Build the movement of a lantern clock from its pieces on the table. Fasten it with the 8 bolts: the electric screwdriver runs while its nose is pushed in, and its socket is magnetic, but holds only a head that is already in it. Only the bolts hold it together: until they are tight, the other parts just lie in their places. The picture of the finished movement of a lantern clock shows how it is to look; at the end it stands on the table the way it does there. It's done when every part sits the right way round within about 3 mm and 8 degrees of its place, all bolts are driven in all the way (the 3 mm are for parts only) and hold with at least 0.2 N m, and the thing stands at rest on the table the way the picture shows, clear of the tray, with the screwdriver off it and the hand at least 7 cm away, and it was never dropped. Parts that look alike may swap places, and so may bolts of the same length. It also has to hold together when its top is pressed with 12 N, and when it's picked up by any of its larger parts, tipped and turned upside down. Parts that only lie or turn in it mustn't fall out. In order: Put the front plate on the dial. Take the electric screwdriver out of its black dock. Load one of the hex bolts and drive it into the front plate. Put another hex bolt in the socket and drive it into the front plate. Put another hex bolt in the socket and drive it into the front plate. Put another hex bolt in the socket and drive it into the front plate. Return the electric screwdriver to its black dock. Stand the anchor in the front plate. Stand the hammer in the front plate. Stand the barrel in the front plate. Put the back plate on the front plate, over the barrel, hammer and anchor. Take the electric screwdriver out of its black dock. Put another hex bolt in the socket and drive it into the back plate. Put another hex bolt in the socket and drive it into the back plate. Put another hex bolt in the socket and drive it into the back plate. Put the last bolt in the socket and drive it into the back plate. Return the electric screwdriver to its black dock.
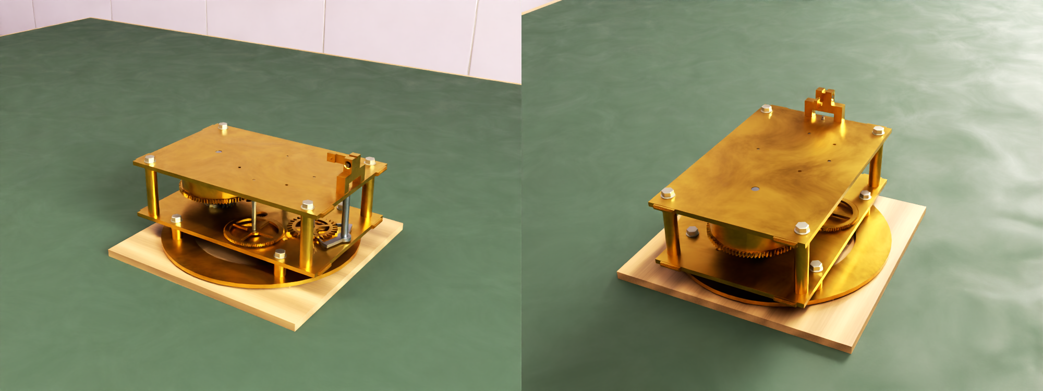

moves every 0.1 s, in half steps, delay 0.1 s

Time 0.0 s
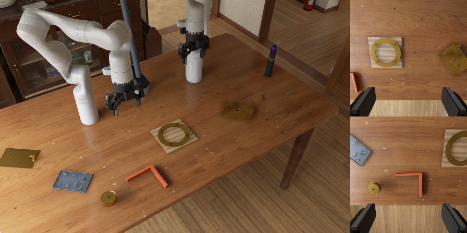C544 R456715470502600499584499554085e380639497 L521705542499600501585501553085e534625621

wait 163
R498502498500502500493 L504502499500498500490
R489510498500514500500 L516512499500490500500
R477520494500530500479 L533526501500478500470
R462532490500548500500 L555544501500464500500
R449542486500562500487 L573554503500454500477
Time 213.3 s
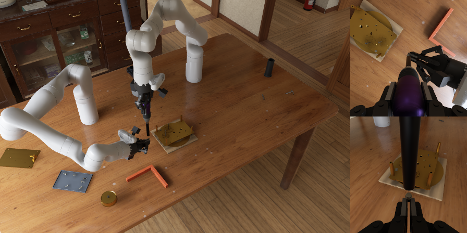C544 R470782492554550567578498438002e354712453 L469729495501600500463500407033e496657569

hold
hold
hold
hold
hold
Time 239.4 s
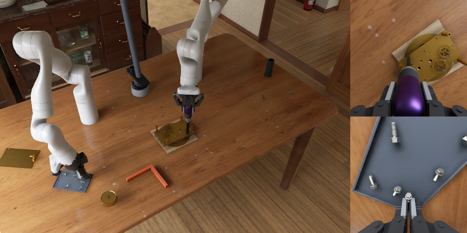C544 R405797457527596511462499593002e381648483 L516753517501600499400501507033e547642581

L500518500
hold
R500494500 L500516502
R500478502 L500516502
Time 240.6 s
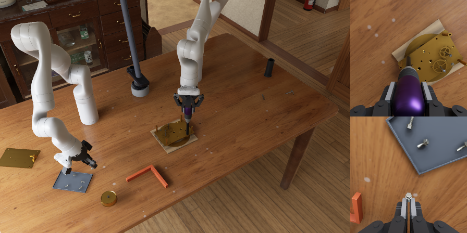C544 R416784464532592524416515552002e378645488 L516753517501600499400501507033e547642581

R544500523489434471500
R544498523489436471500 L500518502
R544498523487436470500e462530476
R544498523487436468500 L500518502
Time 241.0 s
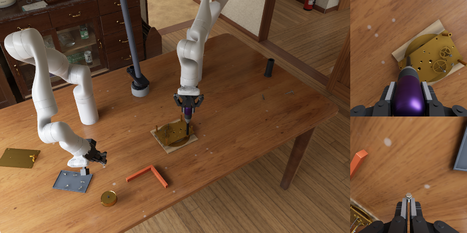C544 R425784470536587533407536505002e372650483 L516754517501600498400501506033e547642581

R542498524486438466500
R543498526486440464500
R543500526486442464500 L500520500
R544500523484442462500
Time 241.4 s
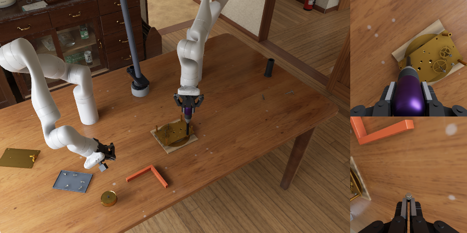C544 R434784475540581542427556462002e365658477 L516754517501600499400501507033e547642581

R545498525484442460500
R545498527483444458500
R545500525483446456500 L500520502
R544500523483448456500
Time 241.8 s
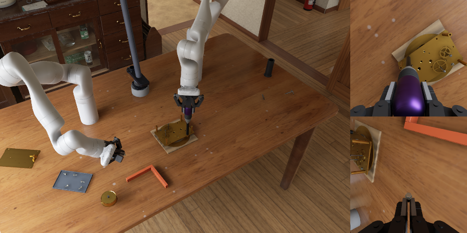C544 R443784480545574550469565431002e359669470 L516754517501600499400501507033e547642580

R544498523481448454500
R544498523480450453500 L500518502
R545498525480452453500
R544496523478454451500
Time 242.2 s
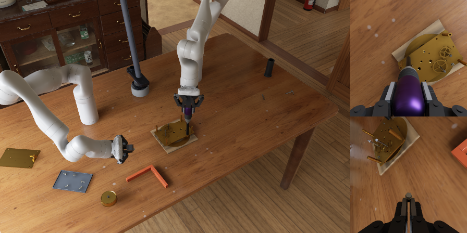C544 R453784484549566557519556419002e355683462 L516754517501600499400501507033e547642581

R544494523478454449500
R542496524477456447500
R544498523477458447500
R544500521478462449500
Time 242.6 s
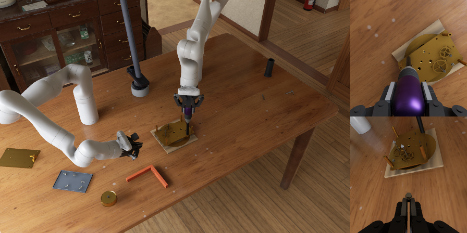C544 R463783489553557563561526425002e352700456 L516754517501600499400501507033e547642581

R538500520481468454500
R529498516486476464500
R518498509490486477500
R509500505494494491500
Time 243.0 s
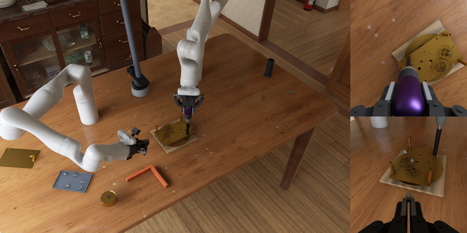C544 R469782492555550567578500437002e353713453 L516754517501600499400501507033e547642581

hold
R500500500500500500500
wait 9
L500516502
L500502502
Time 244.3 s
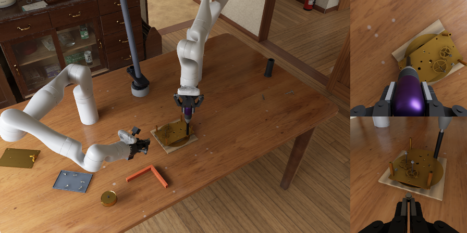C544 R470783492555550567578499437002e353714453 L516754517501600499400501507033e547642581

L500482502
L500446502
L498414500
L490396489
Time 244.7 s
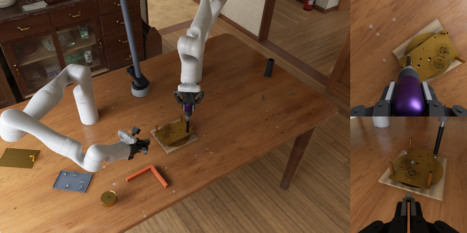C544 R470783492555550567578499438002e353714453 L516744518500600498400500507033e547639585

L478410487
L449440472
L421472460
L406496454
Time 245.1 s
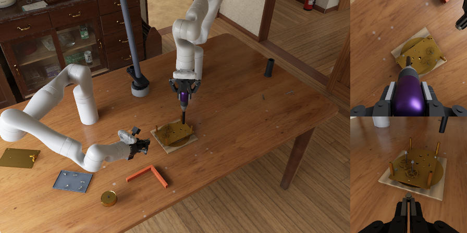C544 R470783492555550567578499438002e353713453 L506731512500600499400500507033e541641581

L404498455
L406498454
L406498454
L408498454e432554442
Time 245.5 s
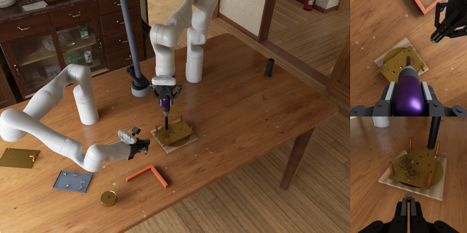C544 R470783492555550567578499438002e353713453 L486730502500600499400500507033e527650568

L413498459
L431500471
L452500479
L476500490
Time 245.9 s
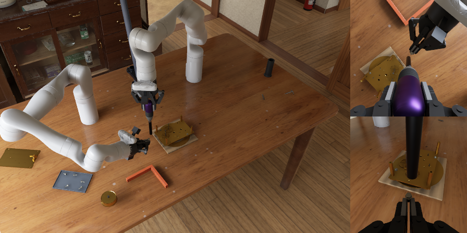C544 R470783492555550567578499438002e353713453 L471730496501600499400501507033e514660559

hold
hold
hold
hold
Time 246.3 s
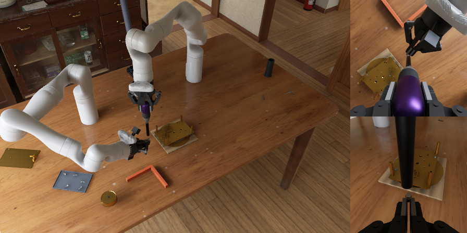C544 R470783492555550567578499437002e353714453 L470731495500600498400500507033e514660559

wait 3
L502494498
L502486500
L502486500
hold
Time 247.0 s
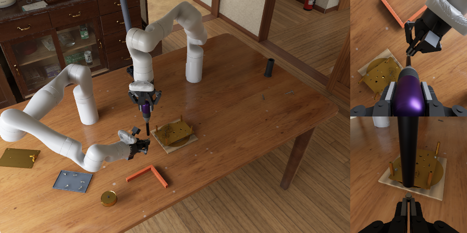C544 R470783492555550567578499437002e353714453 L471729495500600499400500507033e513660559

hold
hold
L500498500
hold
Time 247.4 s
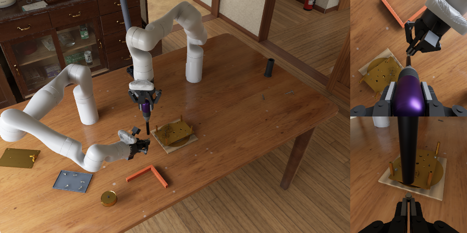C544 R470783492555550567578499437002e353714453 L471729495500600498400500507033e513660559

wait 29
L500500500
L500512500
L500526500
L502532500
L502528498
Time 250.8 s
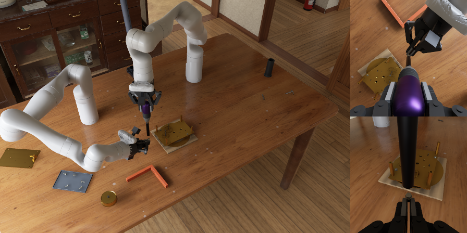C544 R470783492555550567578499437002e353714453 L471733495500600499400501507033e514660559

L500518500
R500498500 L500510502
hold
L500502500500498500500
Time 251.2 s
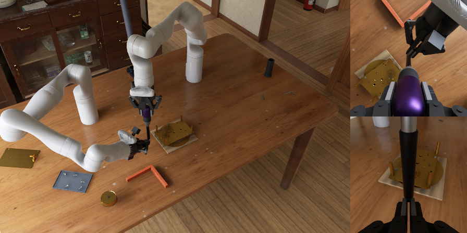C544 R470783492555550567578499437002e353713453 L471736495500600498400500507033e515660559

L500504500500488500500
L500506500500476500500
L500504500500456500500e485494508
L500504500500440500500e470488517
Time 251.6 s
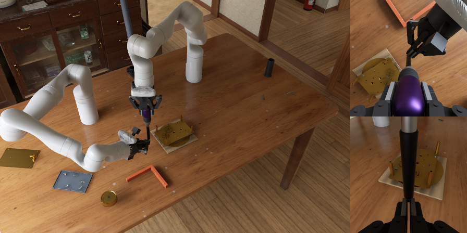C544 R470783492555550567578499437002e353713453 L471736495500600499400500494033e514660560

L500504500500432498500e459484525
L498502500500430498500e451488524
L498498502500430498500e449488526
L500500500500430498500e451492524
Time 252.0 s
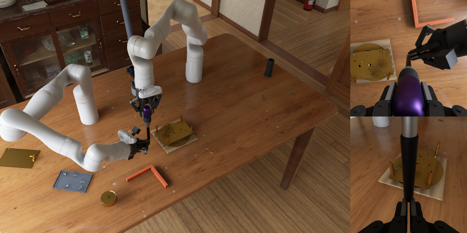C544 R470782492555550567578499437002e353713453 L470737495501600499416500447033e505657565

L498500500500430498500e449496522
L498500500500432498500e449502520
L500500500500438498500e452504518
L500500500500462500500
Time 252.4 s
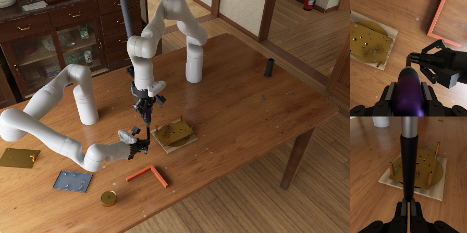C544 R470782492555550567578499437002e353713453 L470737495501600500452500412033e495657569

L500498500500486500500
hold
hold
L502500500
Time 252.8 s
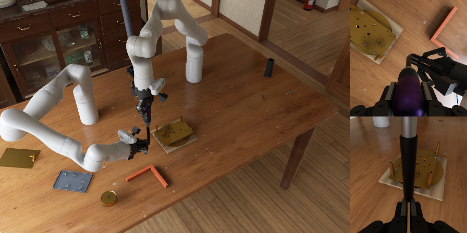C544 R470782492555550567578499438002e353713453 L470737495502600500463500407033e494657569

hold
hold
hold
hold
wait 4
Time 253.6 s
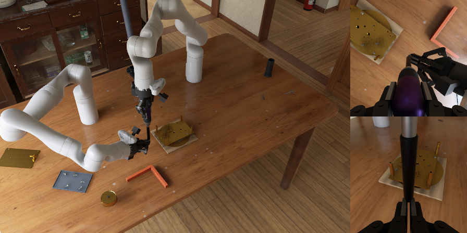C544 R470782492555550567578499437002e353713453 L470737495501600500463500407033e495657569

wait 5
R500500500500498500509
hold
R500500500500500500514
R500500500500500500504
L500494500
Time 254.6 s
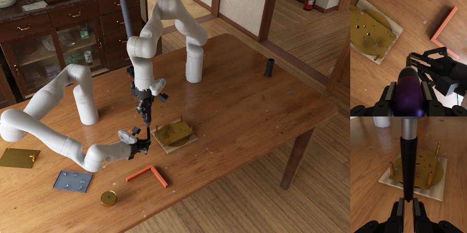C544 R470782492554550567578499438019e354713453 L470737495501600500463501407033e495657569

L500492500
L500488500
L500482500
L500474498
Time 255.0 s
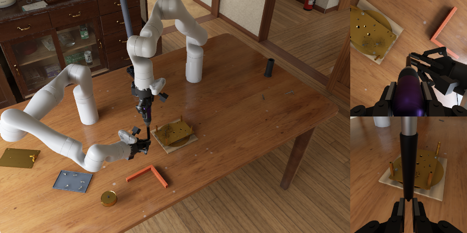C544 R470782492554550568579498438010e354713453 L470736495501600500463500407033e495657569

L500470500
L502474502
L500482500
L500488500
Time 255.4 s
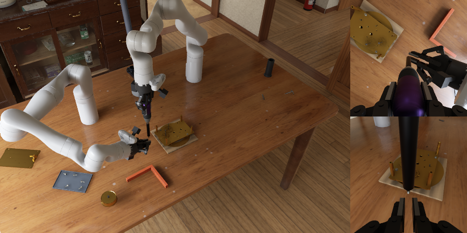C544 R470782492554550568579499438010e354713453 L470730495501600500463500407033e495657569

L500494500
L500498500
hold
hold
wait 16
